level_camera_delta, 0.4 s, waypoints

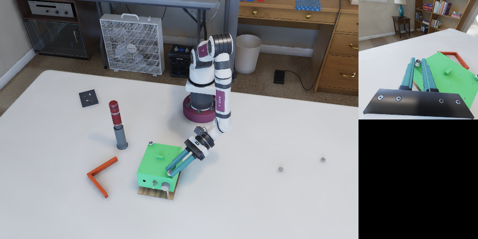R -59 903 722, -76 34 -56, -59 0 81, 17. Camera 1787, -2 68 73, 100 3 0

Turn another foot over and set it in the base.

R500506501500500501494
